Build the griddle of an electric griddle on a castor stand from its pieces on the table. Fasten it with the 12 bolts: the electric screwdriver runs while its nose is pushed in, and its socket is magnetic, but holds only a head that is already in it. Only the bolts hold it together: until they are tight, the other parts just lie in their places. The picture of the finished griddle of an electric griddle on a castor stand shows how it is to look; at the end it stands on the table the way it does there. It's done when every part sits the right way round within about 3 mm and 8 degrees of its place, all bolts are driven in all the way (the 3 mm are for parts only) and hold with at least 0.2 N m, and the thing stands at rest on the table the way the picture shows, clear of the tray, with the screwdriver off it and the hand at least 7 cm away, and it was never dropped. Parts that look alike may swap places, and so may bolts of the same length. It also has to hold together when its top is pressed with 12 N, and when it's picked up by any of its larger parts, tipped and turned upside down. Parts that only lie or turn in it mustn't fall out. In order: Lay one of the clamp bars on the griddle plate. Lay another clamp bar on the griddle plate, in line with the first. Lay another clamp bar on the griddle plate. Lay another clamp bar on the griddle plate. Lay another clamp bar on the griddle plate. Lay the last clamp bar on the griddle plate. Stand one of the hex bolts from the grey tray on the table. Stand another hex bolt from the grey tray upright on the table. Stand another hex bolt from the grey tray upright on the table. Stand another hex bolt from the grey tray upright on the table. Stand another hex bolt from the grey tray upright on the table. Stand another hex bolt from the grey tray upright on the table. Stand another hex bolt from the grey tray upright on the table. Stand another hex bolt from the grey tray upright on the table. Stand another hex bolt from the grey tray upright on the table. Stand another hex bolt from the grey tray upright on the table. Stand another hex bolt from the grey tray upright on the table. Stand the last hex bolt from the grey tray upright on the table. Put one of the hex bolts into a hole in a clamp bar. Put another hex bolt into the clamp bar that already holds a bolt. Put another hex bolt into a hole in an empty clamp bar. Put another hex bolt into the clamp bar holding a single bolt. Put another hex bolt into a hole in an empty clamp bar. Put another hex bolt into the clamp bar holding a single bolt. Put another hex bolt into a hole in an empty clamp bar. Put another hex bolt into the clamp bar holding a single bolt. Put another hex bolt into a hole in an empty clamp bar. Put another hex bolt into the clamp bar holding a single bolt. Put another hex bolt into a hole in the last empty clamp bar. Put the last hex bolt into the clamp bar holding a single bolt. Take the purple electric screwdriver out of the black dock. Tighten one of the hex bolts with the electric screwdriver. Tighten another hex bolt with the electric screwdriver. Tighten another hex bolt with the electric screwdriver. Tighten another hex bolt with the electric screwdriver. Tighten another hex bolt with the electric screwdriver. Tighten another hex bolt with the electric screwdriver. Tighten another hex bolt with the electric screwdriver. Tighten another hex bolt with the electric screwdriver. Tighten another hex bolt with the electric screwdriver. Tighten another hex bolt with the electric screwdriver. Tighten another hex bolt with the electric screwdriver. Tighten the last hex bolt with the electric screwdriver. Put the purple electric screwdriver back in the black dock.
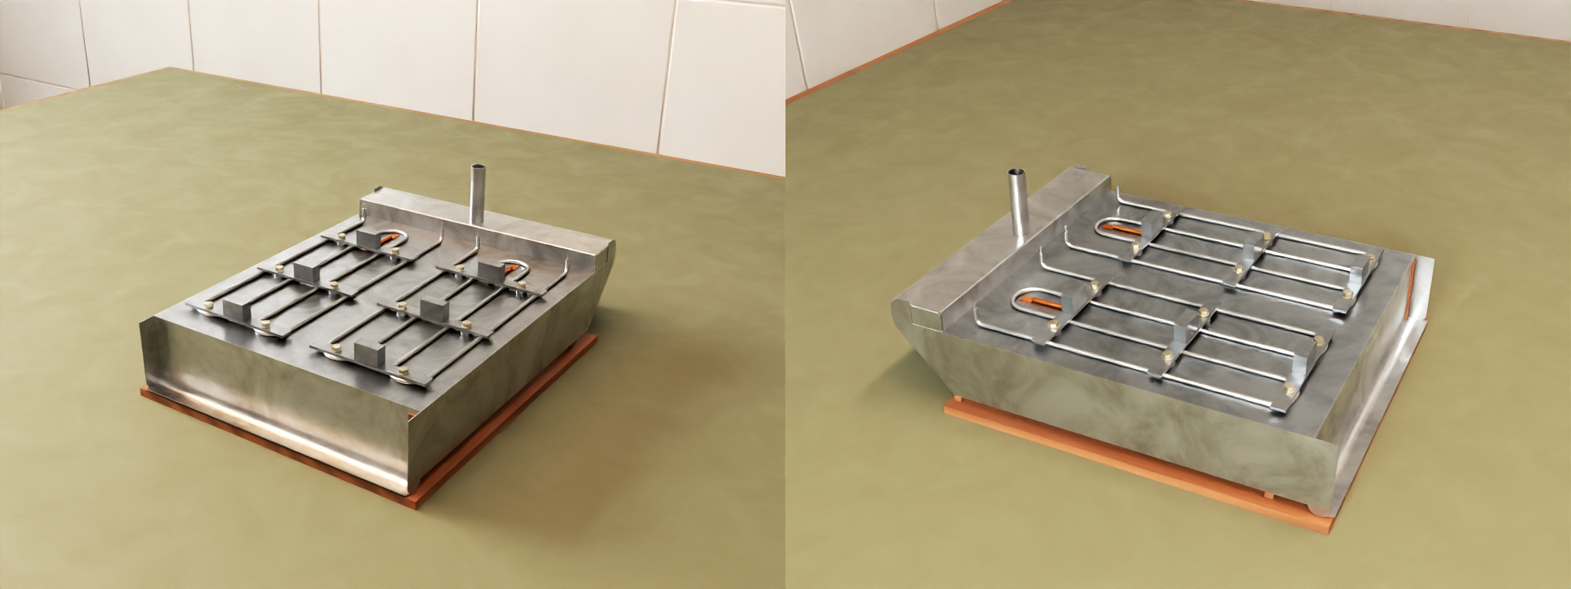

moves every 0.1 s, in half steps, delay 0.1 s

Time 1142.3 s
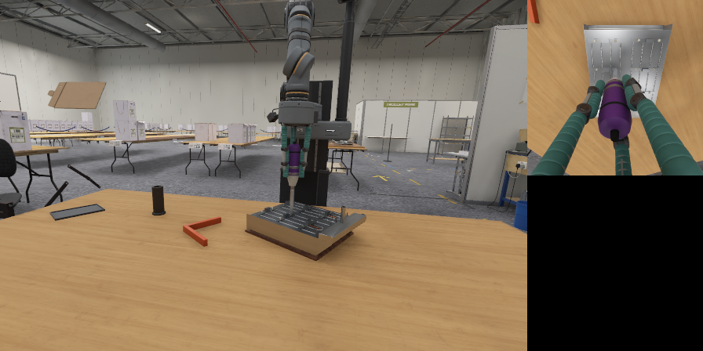C511 R523534435500600499498501600036e526415474

hold
R502500501
hold
R500502500
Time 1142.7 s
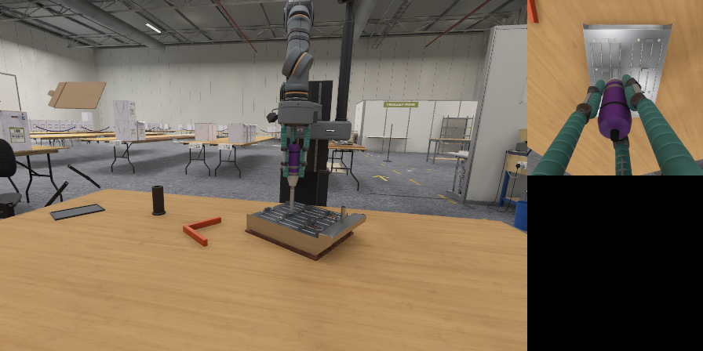C511 R523534435500600499498501600036e526415474

R498500499
hold
hold
R500500500500500500500
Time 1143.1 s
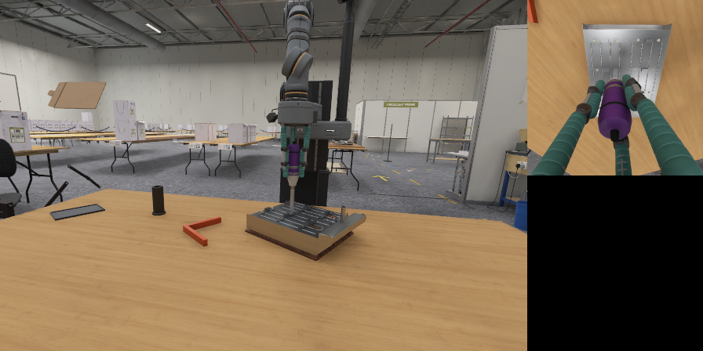C511 R523534435501600500498500600036e526415473

hold
hold
hold
hold
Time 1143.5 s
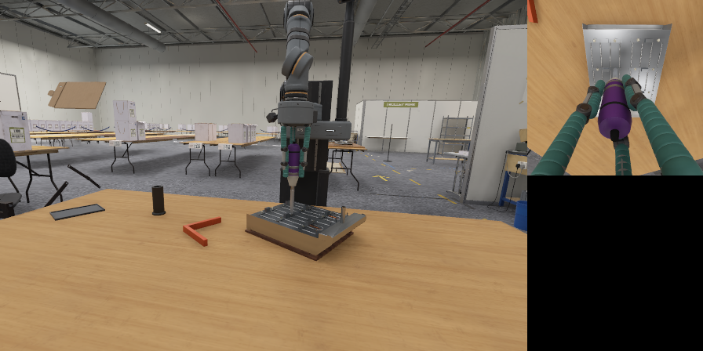C511 R523534435501600500498500600036e526415473

hold
hold
hold
hold
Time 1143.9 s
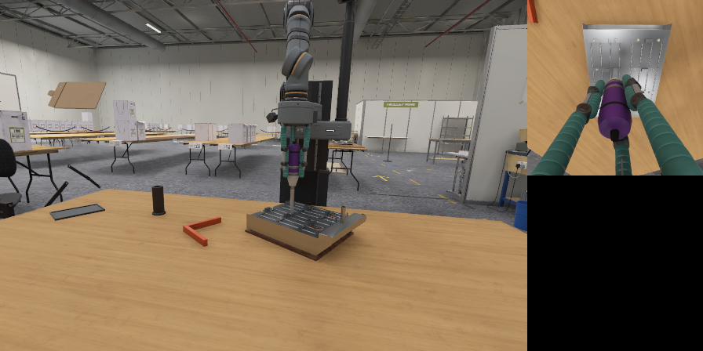C511 R523534435501600500498500600036e526415473

R499500502
R499500504497500500500
R498500503
hold
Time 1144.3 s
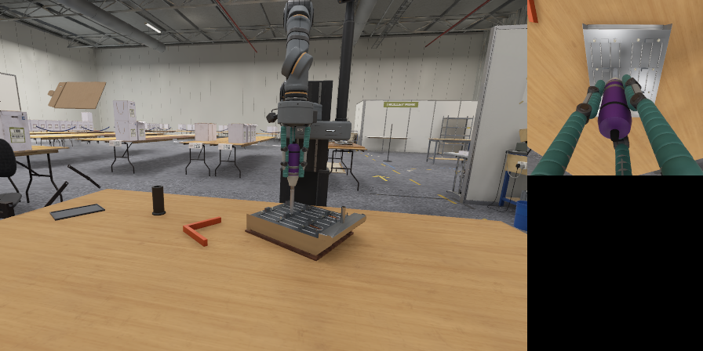C511 R523534435501600498498502600036e525414474

R498500499
hold
hold
R500500500
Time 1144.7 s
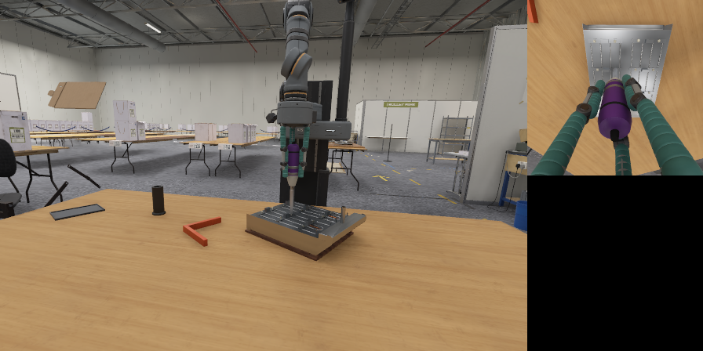C511 R522534435501600498498502600036e525415474

hold
hold
R502500501
hold
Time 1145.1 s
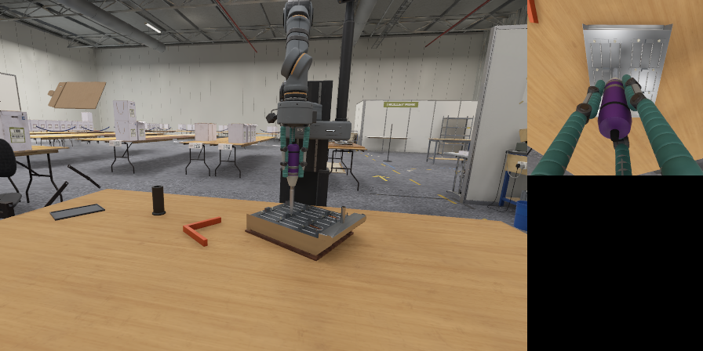C511 R522534435501600498498502600036e525415474

hold
R500500500
hold
hold
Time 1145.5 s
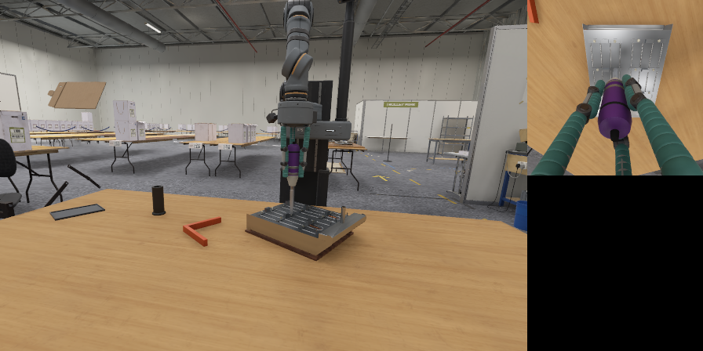C511 R522534435500600498498502600036e525414474

hold
hold
hold
hold
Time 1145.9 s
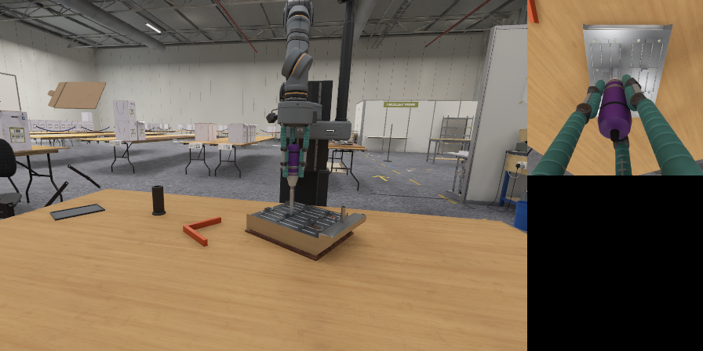C511 R522534435500600498498502600036e525414474

hold
hold
R500504500
R500506500
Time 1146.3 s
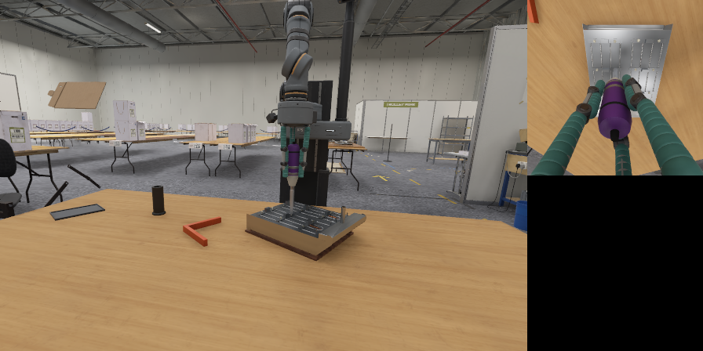C511 R522534435500600498498502600036e525415474

hold
R500506500
hold
R500506500
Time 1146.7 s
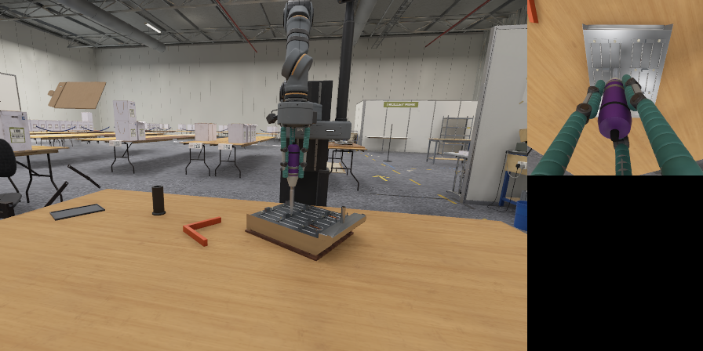C511 R522534435500600498498502600036e525415474

hold
R500506500
hold
R500508500
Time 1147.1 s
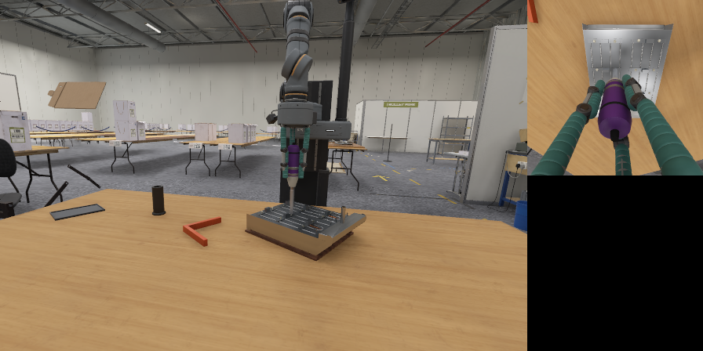C511 R522534435501600498498502600036e525415474

hold
hold
hold
hold
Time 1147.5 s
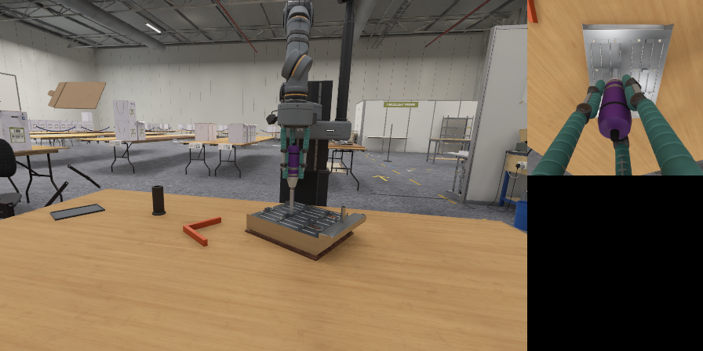C511 R522535435500600498498502600036e525415474

hold
R500508500
hold
hold
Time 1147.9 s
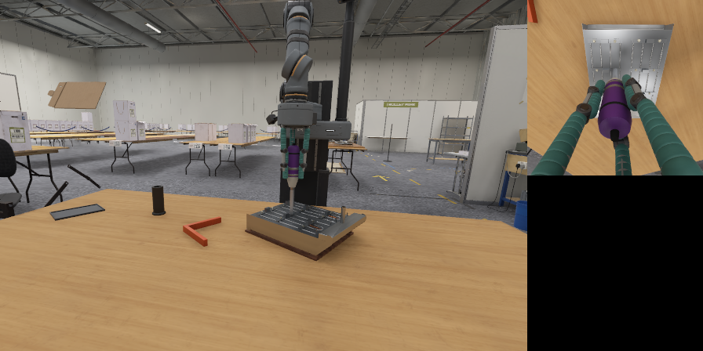C511 R522535435500600498498502600036e525415473

hold
hold
R500508500
hold
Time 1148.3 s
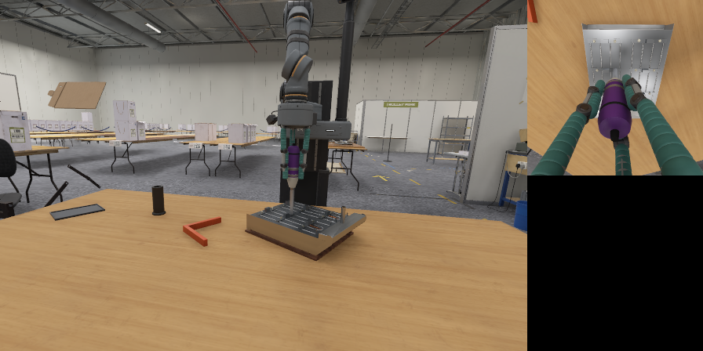C511 R522535435500600498498502600036e525415473

hold
hold
hold
hold
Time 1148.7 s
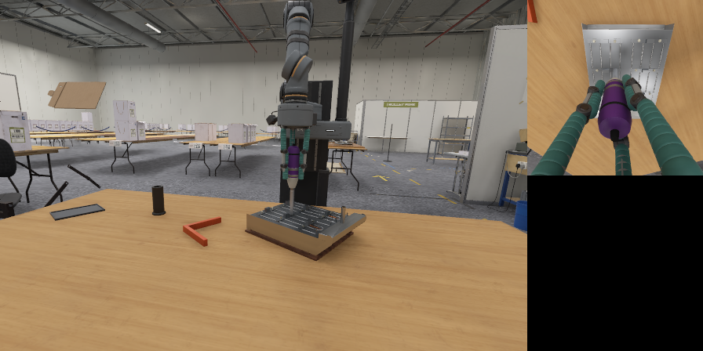C511 R522535435500600498498502600036e525415473

R500508500
hold
hold
hold
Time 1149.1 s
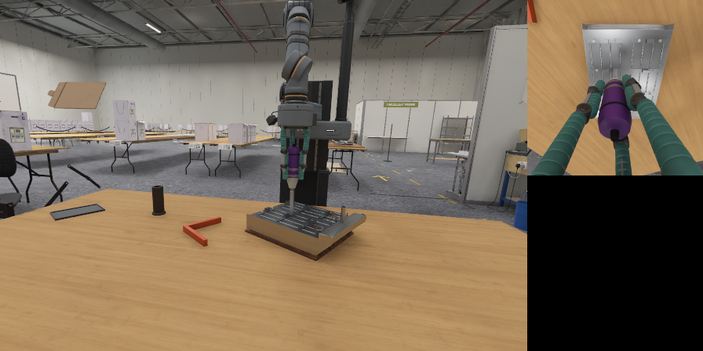C511 R523535435500600498498502600036e525416473

hold
hold
R500508500
hold
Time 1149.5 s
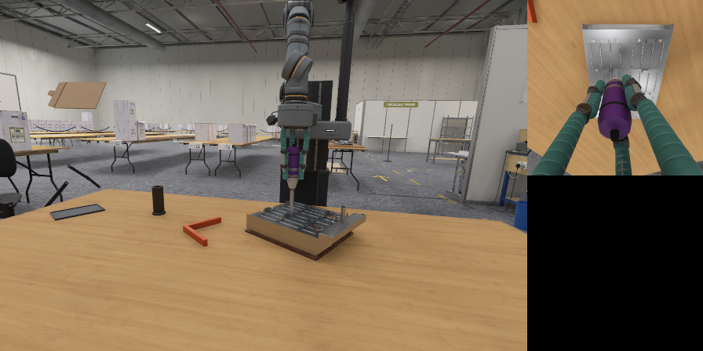C511 R523535435500600498497502600036e526416473

hold
hold
hold
hold
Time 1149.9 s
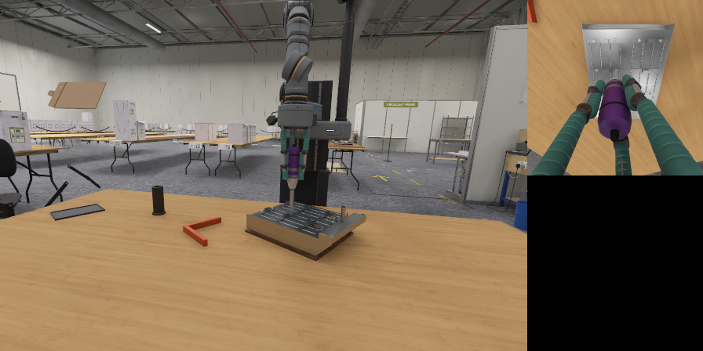C511 R523536435500600498498502600036e525416473

hold
hold
R500508500
hold
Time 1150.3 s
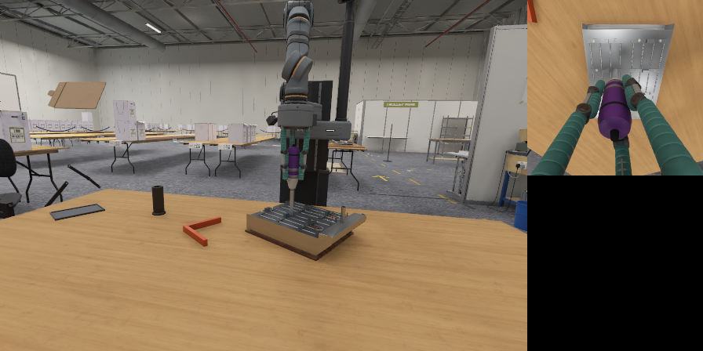C511 R523536435500600498498502600036e525416473

hold
hold
hold
hold
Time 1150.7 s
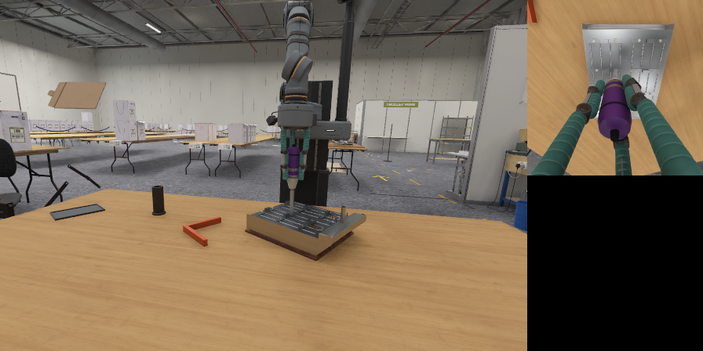C511 R523536435500600498498502600036e525416473

hold
hold
hold
hold
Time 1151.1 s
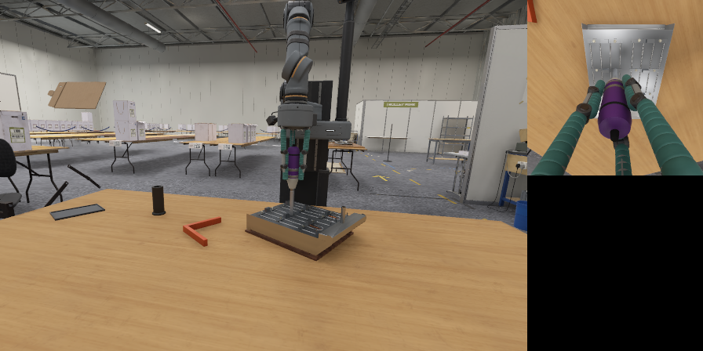C511 R523536435500600498498502600036e525416473

hold
hold
hold
hold
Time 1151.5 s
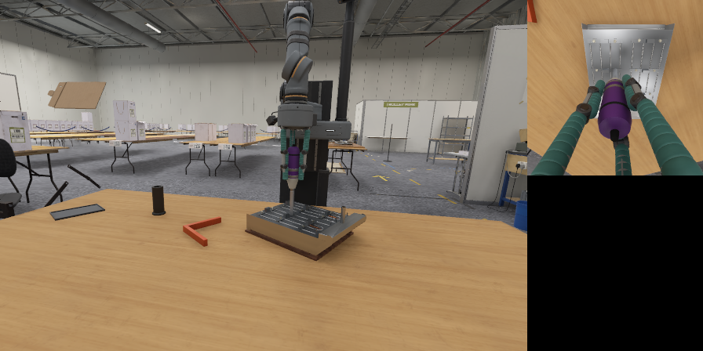C511 R523536435500600498498502600036e525416473

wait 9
R500502500
R500496500
R500486500
R500476500
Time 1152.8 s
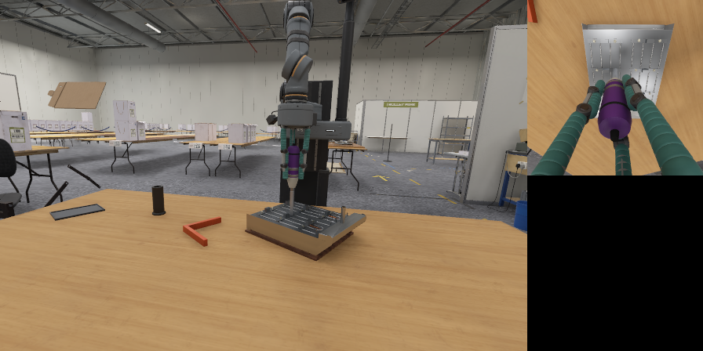C511 R523535435500600498498502600036e526415474

R498470499
R495474496
R488484483502500501500
R478494469
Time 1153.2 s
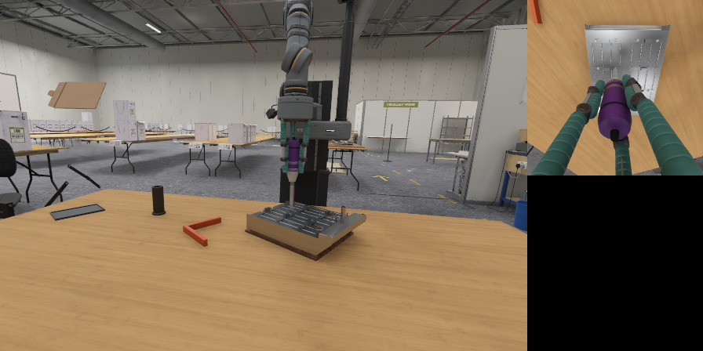C511 R522530435501600498498502600036e525413476

R472498461502500501500
R470498460502500501500
R477502470500500503500
R489508482
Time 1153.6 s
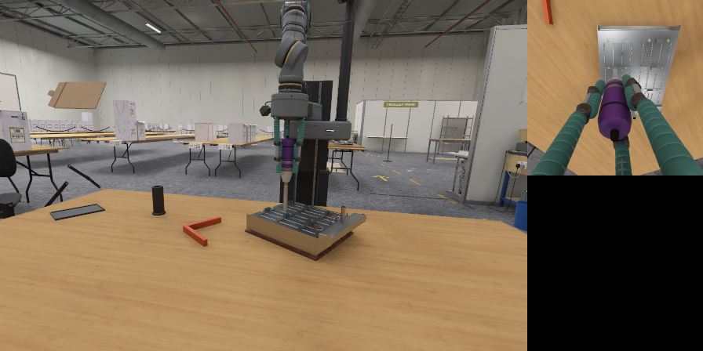C511 R516529426500600501498499600036e523418470

R496508492
R498506499
R500504500
hold
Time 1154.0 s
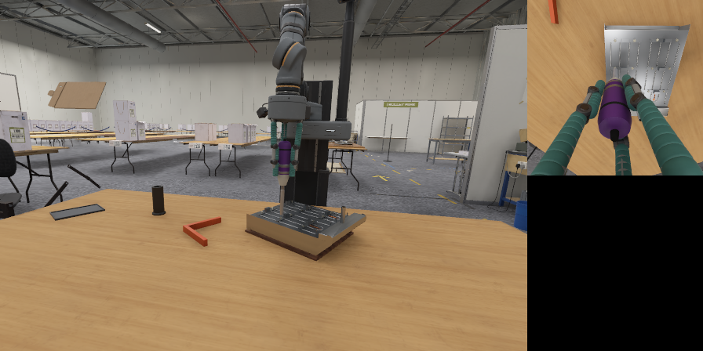C511 R515531425499600500498500600036e522420469

hold
hold
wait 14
R499496502
R496496502501500498500
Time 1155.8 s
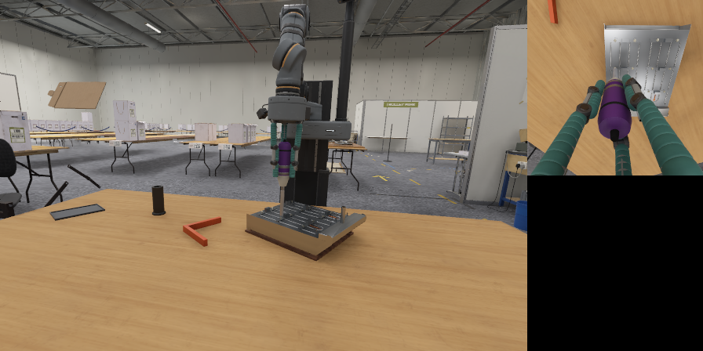C511 R515532425499600500498500600036e522420469

hold
hold
R500498500
hold
hold
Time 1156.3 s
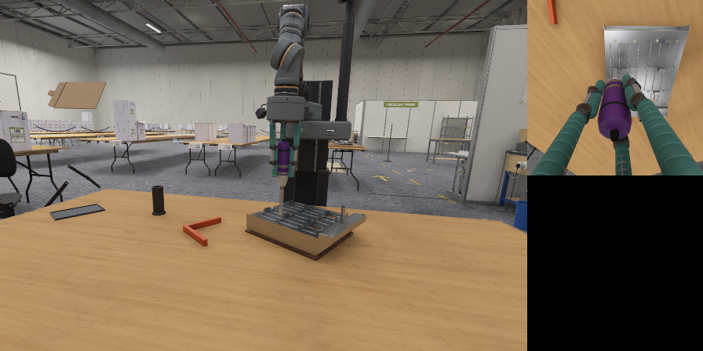C511 R514532425500600501498499600036e522420469

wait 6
R500502500
R500506500
R500508500
R500508500
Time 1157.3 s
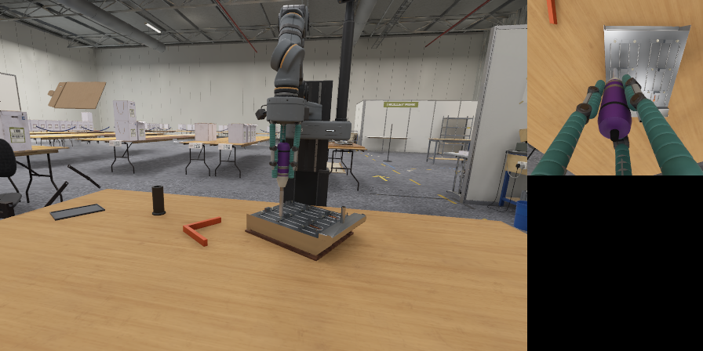C511 R514532425500600501498499600036e522420469

R500506500
R499508502
hold
R500506500
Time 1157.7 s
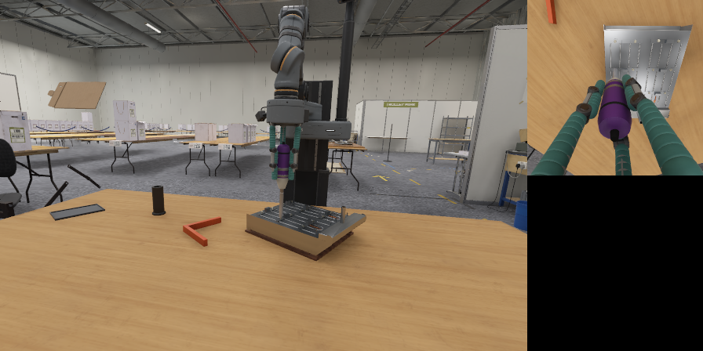C511 R514534425500600501498499600036e521421468

hold
hold
R499506502
hold
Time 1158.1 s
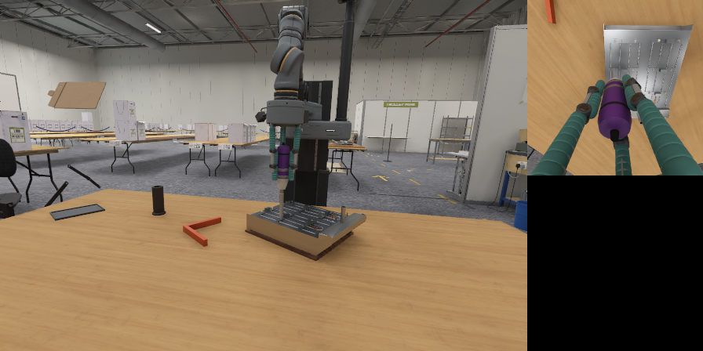C511 R514534425500600501498499600036e521421468

R500506500
R500506500
hold
R499508502
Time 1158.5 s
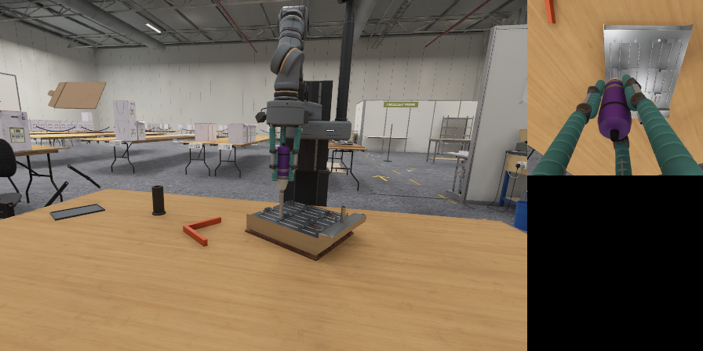C511 R514534425500600501498499600036e521421468

hold
hold
hold
hold
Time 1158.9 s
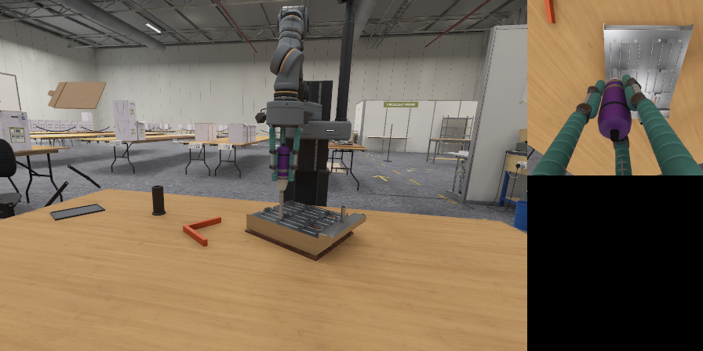C511 R514535425500600500498500600036e521421468

R500508500
hold
hold
hold
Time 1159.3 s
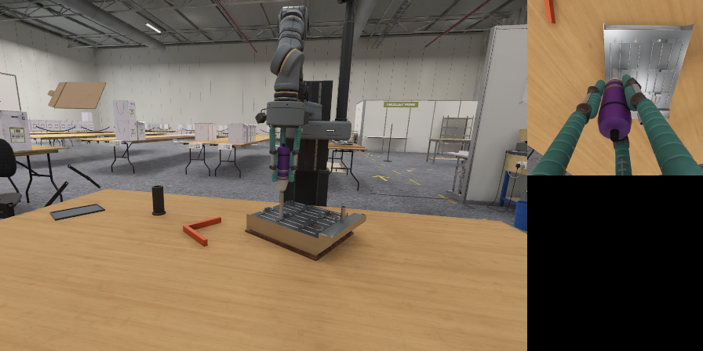C511 R514535425500600501498499600036e521422468

hold
R499508502
hold
hold
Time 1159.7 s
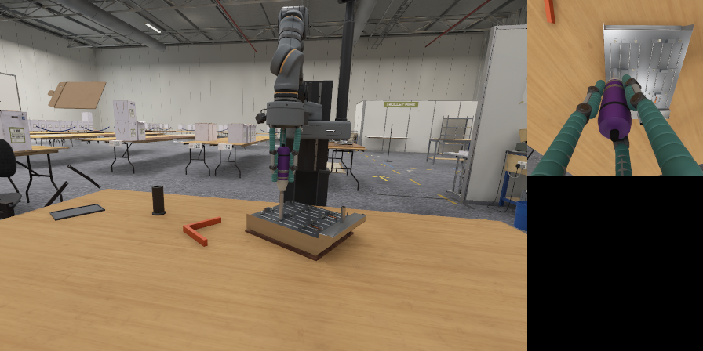C511 R514535425500600500498500600036e521422468

hold
R500508500
hold
hold
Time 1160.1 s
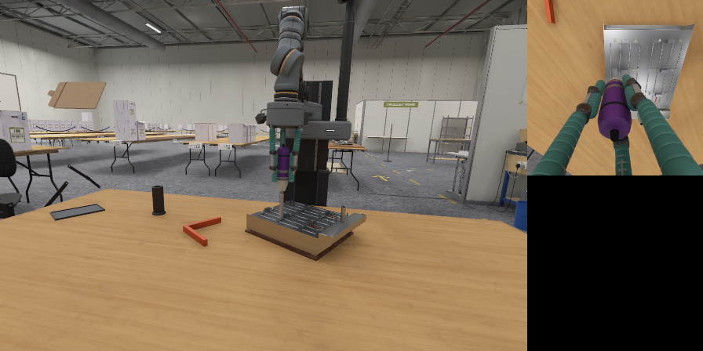C511 R514535425500600501498499600036e521422467

hold
R499508502
hold
hold
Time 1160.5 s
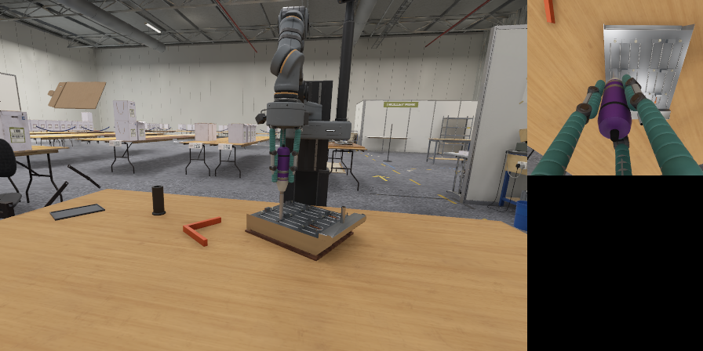C511 R514535425500600500498499600036e521422467

R500508500
hold
hold
hold
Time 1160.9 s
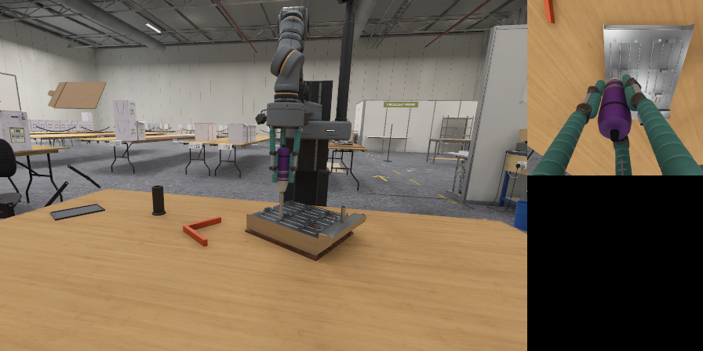C511 R514536425500600501497499600036e521422467

hold
hold
R499508502
hold
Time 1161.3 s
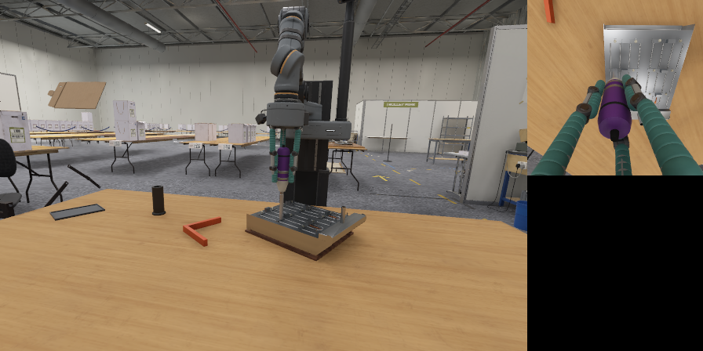C511 R514536425500600501498499600036e521422467

hold
R500508500
hold
hold
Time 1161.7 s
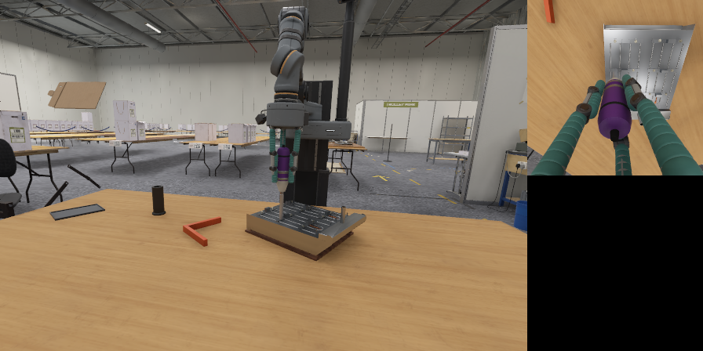C511 R514536425500600501498499600036e521422467

hold
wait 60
R499502502
R500496500
R500486500
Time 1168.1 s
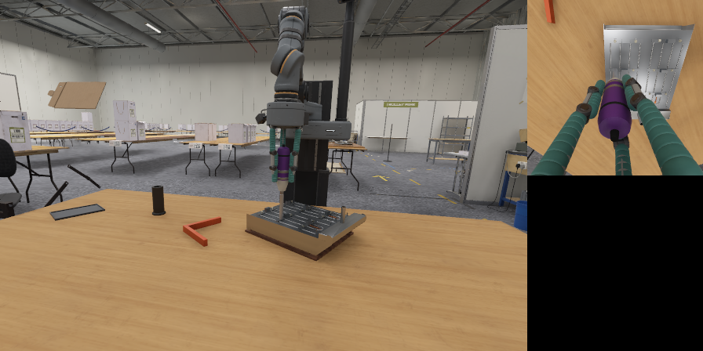C511 R514535425500600501498499600036e521422468

R499476502
R496470505
R491476508503500500500
R475488516506500499500
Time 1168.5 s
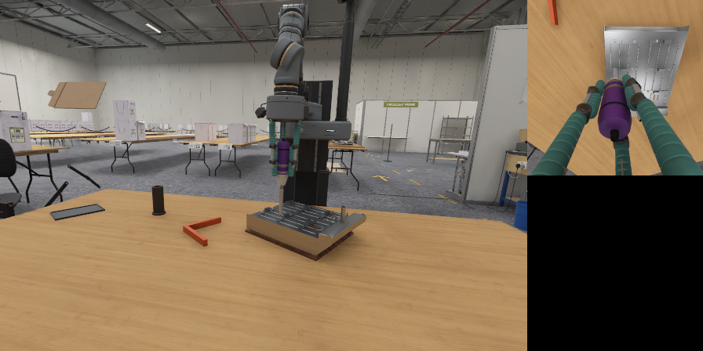C511 R513530426500600502498498600036e521419470

R456496525507500500500
R446498532508500499500
R446498535510500500500
R462502527507500500500
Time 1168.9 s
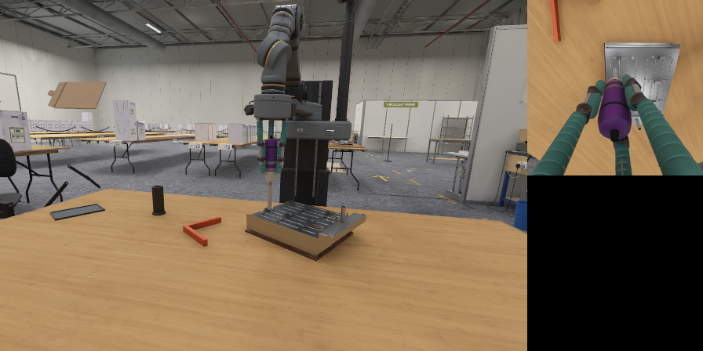C511 R504530431500600507498493600036e516420471

R480508513
R494510505502500501500
R499508502
hold
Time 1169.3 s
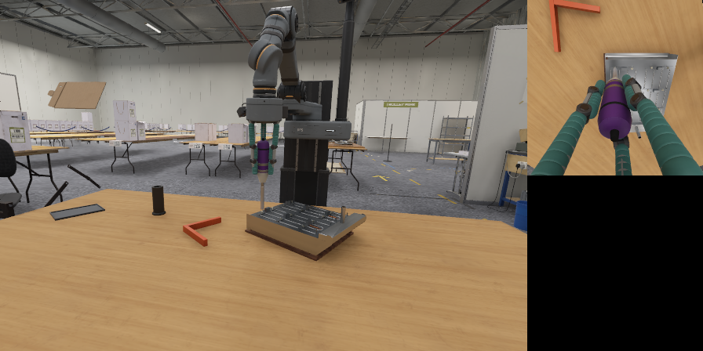C511 R500532434500600510498490600036e513421471

hold
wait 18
R500498503
R500498503499500502500
hold
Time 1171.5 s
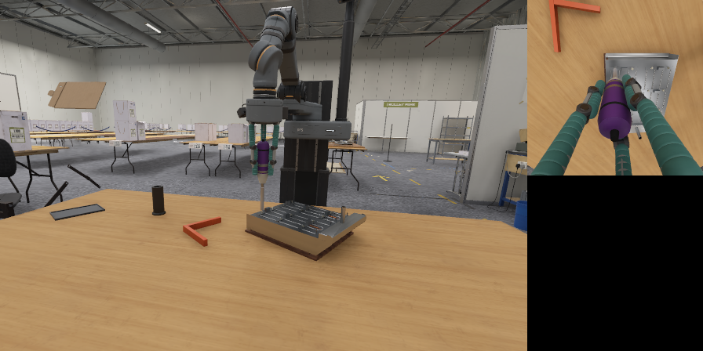C511 R500532434500600510498490600036e513421471

hold
hold
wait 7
R502500501
R502504501
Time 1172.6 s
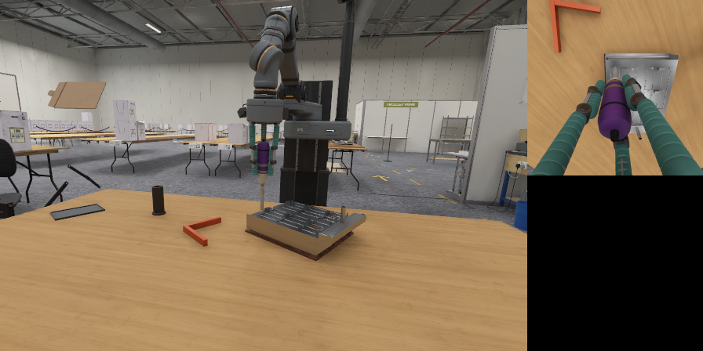C511 R500532434499600509498491600036e513421471

R500508500
R500508500e502512501
R500498500e500500500
hold
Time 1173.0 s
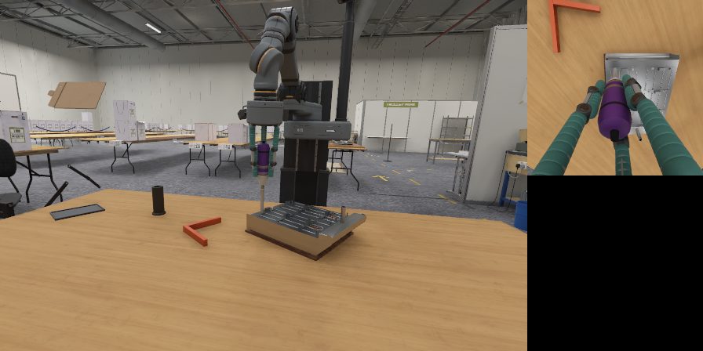C511 R500534434499600509498491600036e513422471

hold
hold
hold
hold
